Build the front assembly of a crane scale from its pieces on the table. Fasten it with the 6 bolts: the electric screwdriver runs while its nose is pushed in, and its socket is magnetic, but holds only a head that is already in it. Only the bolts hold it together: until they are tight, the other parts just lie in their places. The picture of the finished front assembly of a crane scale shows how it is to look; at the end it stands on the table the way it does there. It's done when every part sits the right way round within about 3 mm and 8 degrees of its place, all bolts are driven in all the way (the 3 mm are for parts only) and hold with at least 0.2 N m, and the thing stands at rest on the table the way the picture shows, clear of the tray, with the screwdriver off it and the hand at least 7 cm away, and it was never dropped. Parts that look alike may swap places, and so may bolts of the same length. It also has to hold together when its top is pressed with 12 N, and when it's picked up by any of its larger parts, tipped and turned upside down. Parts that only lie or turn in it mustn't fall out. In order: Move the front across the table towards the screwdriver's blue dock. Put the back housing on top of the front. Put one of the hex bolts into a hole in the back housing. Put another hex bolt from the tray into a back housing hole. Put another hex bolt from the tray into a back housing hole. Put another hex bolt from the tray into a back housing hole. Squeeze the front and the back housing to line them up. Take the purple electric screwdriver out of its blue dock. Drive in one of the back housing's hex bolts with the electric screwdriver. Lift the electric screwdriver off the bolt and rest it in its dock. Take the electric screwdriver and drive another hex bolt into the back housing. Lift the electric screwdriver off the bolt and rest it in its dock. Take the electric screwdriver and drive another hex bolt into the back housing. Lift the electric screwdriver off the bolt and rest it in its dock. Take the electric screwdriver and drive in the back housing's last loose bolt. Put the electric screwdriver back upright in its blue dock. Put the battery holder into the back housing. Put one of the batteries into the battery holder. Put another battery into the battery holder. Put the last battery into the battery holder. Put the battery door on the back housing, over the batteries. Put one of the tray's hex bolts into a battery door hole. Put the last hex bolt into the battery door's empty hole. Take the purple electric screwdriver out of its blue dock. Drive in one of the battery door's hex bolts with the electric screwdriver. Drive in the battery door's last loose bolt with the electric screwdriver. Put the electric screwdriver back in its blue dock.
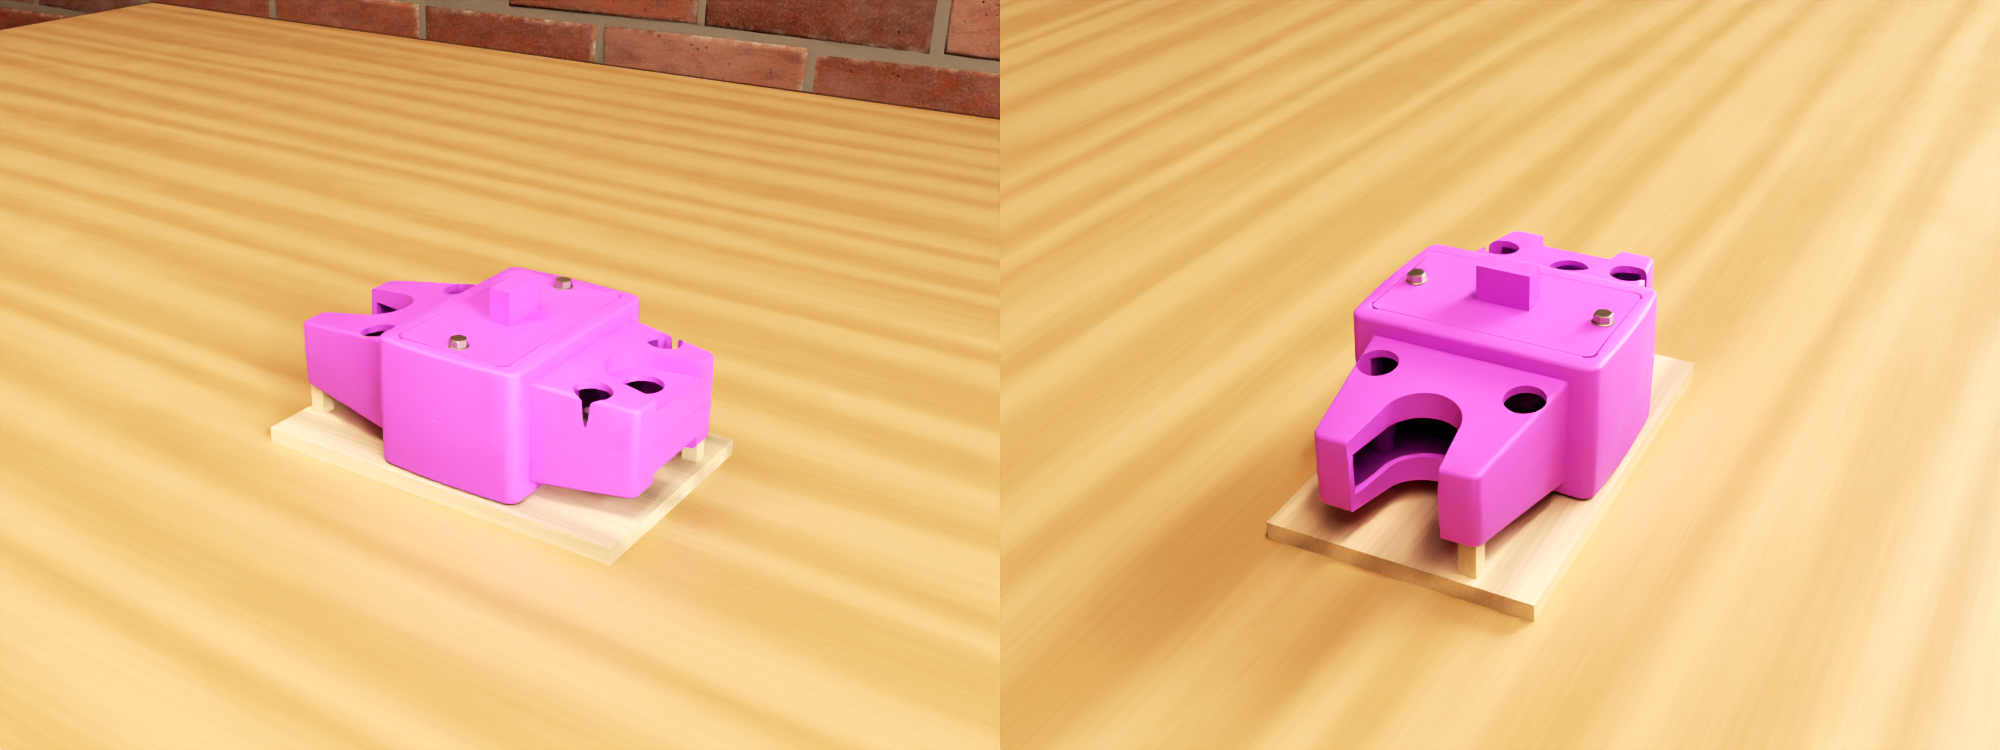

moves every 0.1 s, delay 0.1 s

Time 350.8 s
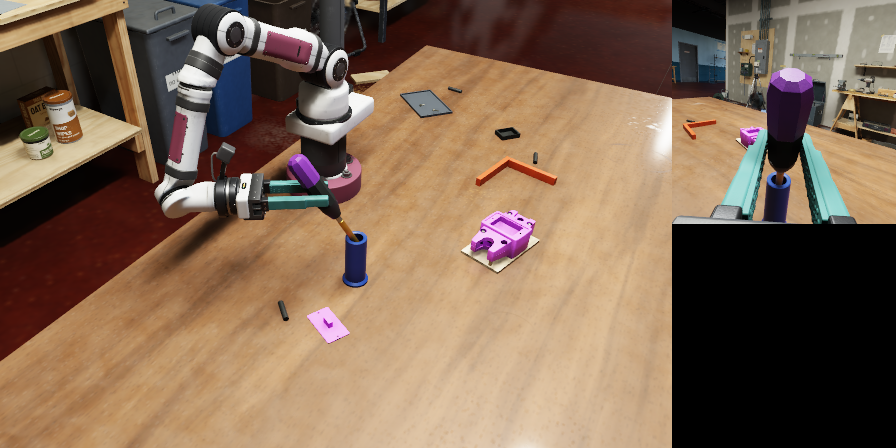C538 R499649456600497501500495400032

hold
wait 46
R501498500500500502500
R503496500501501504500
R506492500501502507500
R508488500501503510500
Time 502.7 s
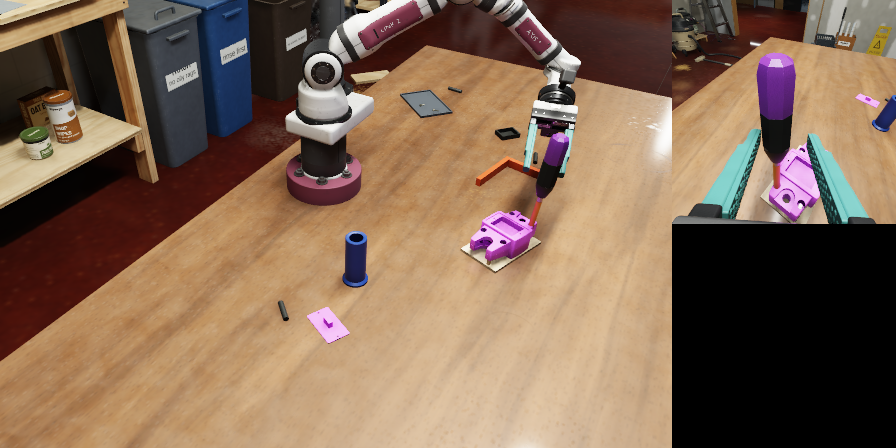C538 R596655486470543415405496531050

R498513494503500500500
R498521491505501501500
R497528488506501501500
R497534486506500501500
R496536486506500501500
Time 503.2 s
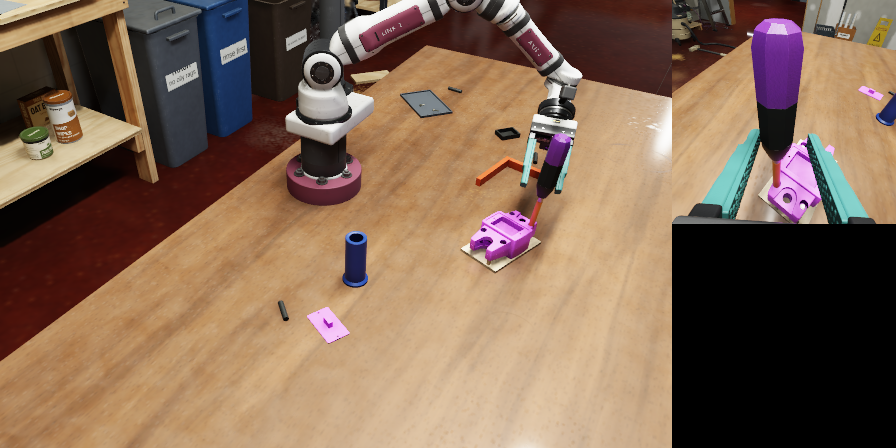C538 R595666481468548418406492532050

R497533490505500500500
R498527494503500500500
R499519496
R500513498
hold
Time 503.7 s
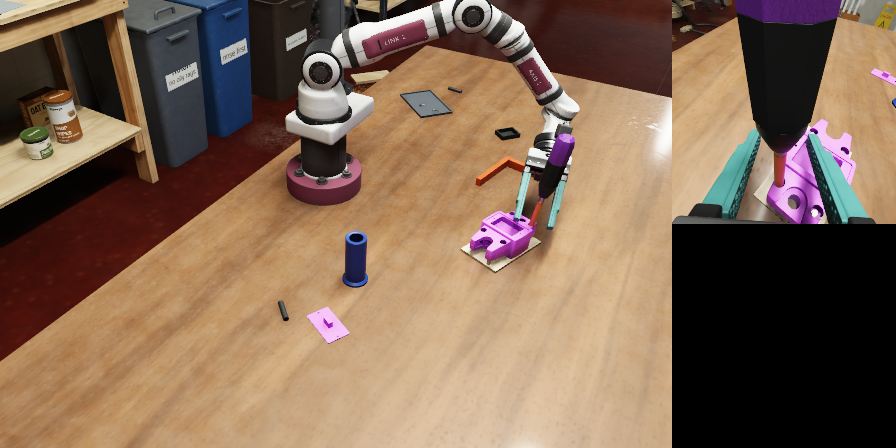C538 R594679477467552421406490532050

R500501500
hold
R500500500501500500465
hold
hold
